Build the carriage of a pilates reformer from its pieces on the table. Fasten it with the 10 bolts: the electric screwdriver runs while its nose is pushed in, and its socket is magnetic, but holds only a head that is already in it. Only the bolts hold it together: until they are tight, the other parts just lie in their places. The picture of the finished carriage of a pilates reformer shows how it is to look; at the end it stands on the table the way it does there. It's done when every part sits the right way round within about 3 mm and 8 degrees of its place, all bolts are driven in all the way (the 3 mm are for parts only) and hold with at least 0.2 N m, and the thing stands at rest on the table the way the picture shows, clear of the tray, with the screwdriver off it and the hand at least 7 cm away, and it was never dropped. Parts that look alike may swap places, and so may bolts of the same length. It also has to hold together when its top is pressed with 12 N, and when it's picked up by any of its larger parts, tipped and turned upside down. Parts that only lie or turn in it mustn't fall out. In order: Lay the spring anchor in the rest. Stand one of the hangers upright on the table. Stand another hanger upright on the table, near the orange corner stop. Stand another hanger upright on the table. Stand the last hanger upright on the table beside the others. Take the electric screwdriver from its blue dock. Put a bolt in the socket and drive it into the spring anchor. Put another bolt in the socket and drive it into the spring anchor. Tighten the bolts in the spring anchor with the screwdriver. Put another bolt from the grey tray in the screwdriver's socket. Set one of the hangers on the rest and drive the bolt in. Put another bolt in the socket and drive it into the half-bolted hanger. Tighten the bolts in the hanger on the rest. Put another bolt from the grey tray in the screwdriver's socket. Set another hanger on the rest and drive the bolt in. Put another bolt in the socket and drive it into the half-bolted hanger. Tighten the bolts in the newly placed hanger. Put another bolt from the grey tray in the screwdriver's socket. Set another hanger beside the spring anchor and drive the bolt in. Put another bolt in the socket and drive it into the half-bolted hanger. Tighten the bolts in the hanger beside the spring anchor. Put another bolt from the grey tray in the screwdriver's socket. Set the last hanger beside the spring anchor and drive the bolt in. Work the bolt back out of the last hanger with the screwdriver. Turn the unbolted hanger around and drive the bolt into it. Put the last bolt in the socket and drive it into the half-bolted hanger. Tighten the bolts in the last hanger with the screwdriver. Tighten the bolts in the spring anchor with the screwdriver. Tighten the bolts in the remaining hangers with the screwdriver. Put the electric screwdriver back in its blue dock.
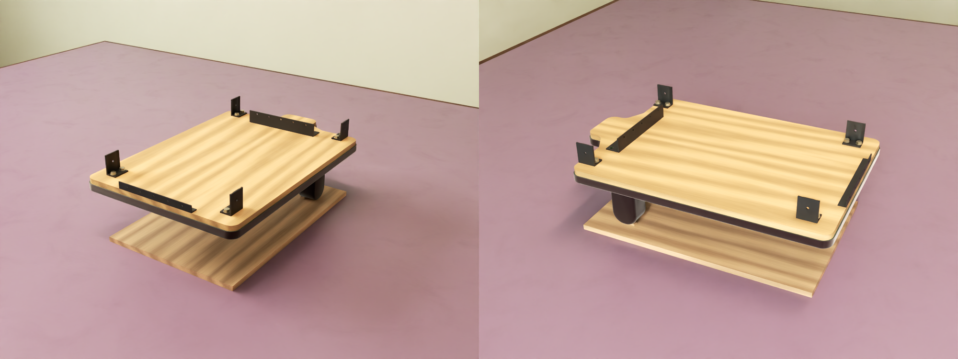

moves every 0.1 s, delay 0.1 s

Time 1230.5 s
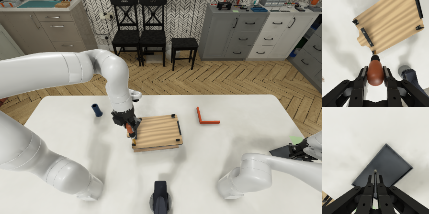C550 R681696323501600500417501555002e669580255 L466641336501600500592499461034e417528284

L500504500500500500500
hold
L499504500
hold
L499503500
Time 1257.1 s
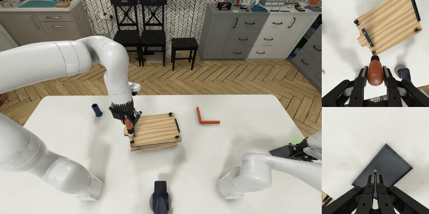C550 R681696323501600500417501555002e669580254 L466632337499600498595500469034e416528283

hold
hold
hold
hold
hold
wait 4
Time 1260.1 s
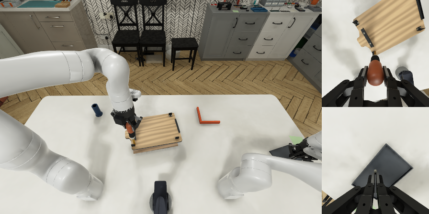C550 R681696323501600500417501555002e669580254 L467640336500600498595499468034e417528285

hold
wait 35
L500499500501501499500
L500499499501504499500
L500498499501501499500
L500498500501494500500
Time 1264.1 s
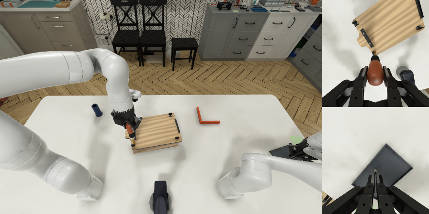C550 R681696323501600500417501555002e669580254 L466640336500600499594499466034e417528285

L500498500
L500497500500503499500
L500497500500504499500
L500496500501496500500
L500497500501496500500
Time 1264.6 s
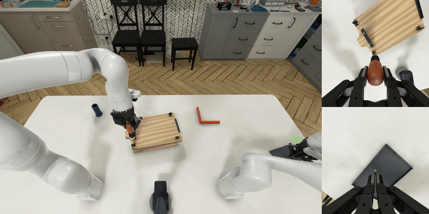C550 R681696323501600500417501555002e669580254 L467640336501600499595499469034e417528284

L500497500500504500500
L500497500500505500500
L500496500500499500500
L500492500500496500500
L500486501
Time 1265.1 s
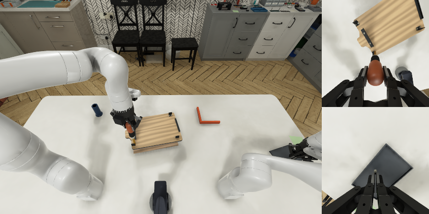C550 R681696323501600500417501555002e669580254 L467639336501600499595499470034e416528283

L499482502
L499483501
L500487501
hold
hold
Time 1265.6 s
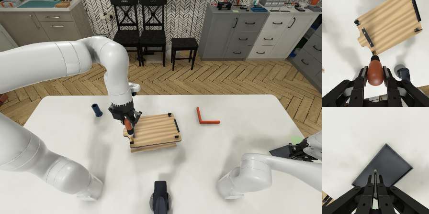C550 R681696323501600500417501555002e669580254 L466632336499600497596500471034e416528283

hold
hold
hold
hold
hold
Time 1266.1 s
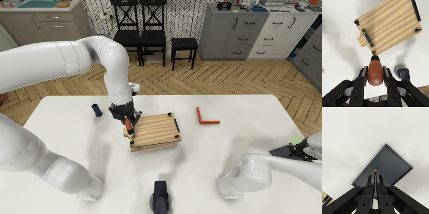C550 R681696323501600500417501555002e669580254 L466632336499600498596500471034e416528283

hold
hold
hold
hold
hold
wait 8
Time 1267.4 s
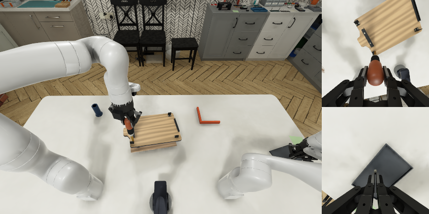C550 R681696323501600500417501555002e669580254 L466632336499600498596500470034e416528283

hold
hold
hold
hold
hold
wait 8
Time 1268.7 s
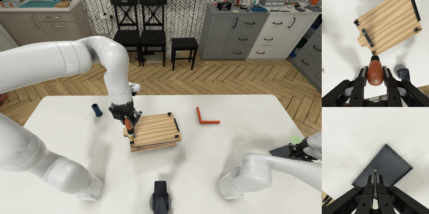C550 R681696323501600500417501555002e669580254 L466632336499600498596500470034e416528283

hold
hold
hold
hold
hold
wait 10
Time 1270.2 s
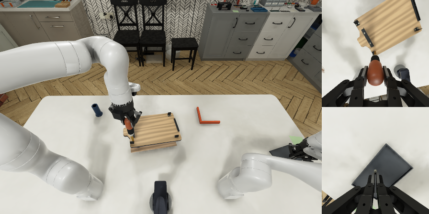C550 R681696323501600500417501555002e669580254 L466632336499600498596500470034e416528283

hold
hold
hold
hold
hold
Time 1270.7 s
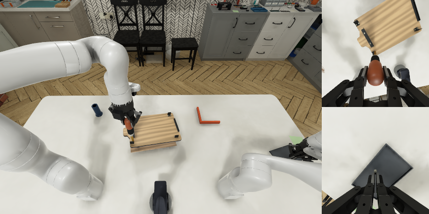C550 R681696323501600500417501555002e669580254 L466632336499600498596500470034e416528283

hold
hold
hold
hold
hold
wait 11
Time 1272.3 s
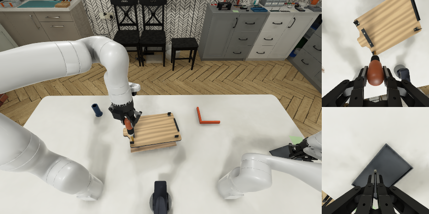C550 R681696323501600500417501555002e669580254 L466632336499600497596500470034e416528283

hold
hold
hold
hold
hold
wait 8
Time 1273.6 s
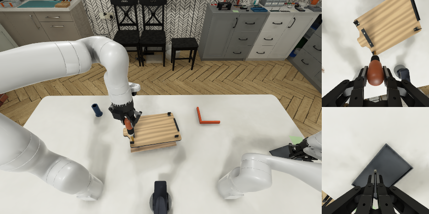C550 R681696323501600500417501555002e669580254 L466632336499600497596500470034e416528283

hold
hold
hold
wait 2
L500494501
L500486502
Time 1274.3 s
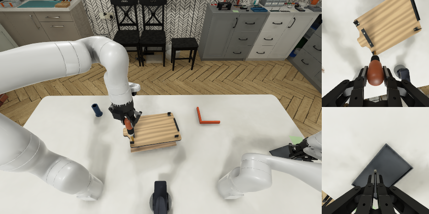C550 R681696323501600500417501555002e669580254 L466632336499600498596500470034e416528283

L498481510
L493485527
L487493542504500497500
L483499550
L483501550
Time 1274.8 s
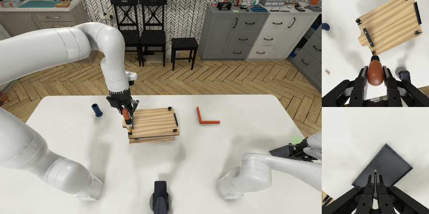C550 R681696323501600500417501555002e669580254 L462627349500600498595500470034e418528287

L483503548503499498500
L486506539
L493511523
L499512507
L501506499
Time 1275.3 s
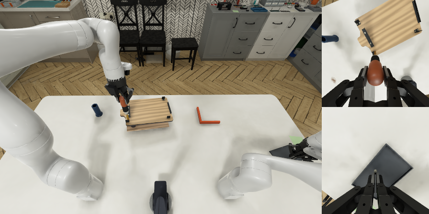C550 R681696323501600500417501555002e669580254 L456632368501600499596499471034e421530301

hold
hold
hold
hold
hold
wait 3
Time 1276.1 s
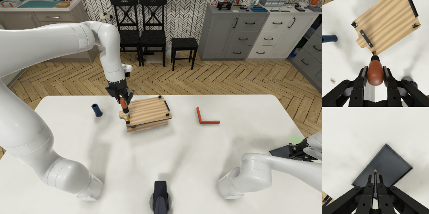C550 R681696323501600500417501555002e669580254 L456634367500600499596499471034e422530301

hold
hold
hold
hold
hold
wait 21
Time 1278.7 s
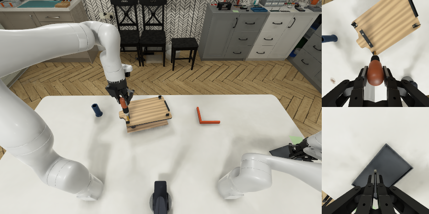C550 R681696323501600500417501555002e669580254 L456634367500600499596499471034e422530301

hold
hold
hold
hold
hold
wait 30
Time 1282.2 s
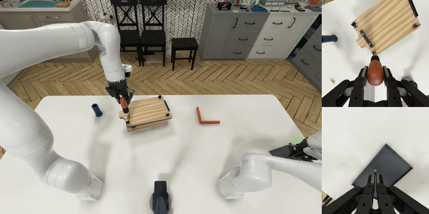C550 R681696323501600500417501555002e669580254 L456634367500600499596499471034e422530301

hold
hold
hold
hold
hold
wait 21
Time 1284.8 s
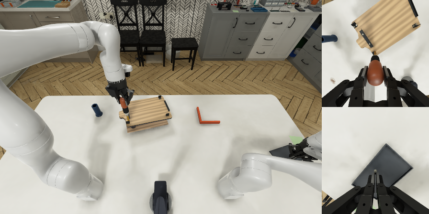C550 R681696323501600500417501555002e669580254 L456634367500600499596499471034e422530301

hold
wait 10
L500498501
L500499500
L500501500
L500502500
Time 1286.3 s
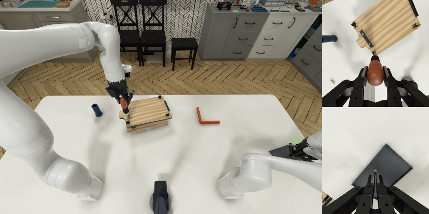C550 R681696323501600500417501555002e669580254 L456634367501600499596499471034e422530301

L500502500
L499502499
L499502499
L499503499
L500503499
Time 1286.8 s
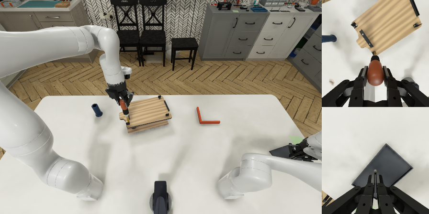C550 R681696323501600500417501555002e669580254 L455636367501600500596499471034e421530301

L499502499
L499502499
L499502499
L500502499
hold
